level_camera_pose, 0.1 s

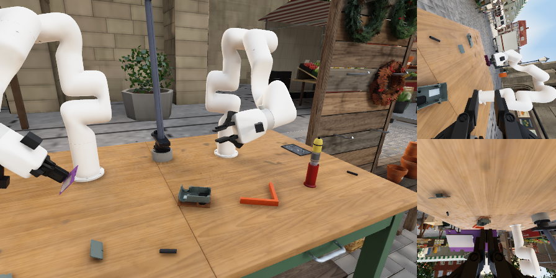R -412 313 570, 63 72 28, -37 -4 93, 3. L 50 228 702, -90 20 -40, -28 -95 15, 26. Camera 480, 1 33 94, 100 -3 0
R397578393563572528463496593003 L513557426410520460472405515026

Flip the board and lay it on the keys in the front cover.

R410574396571563531451514586000 L508553426409505460494400503027
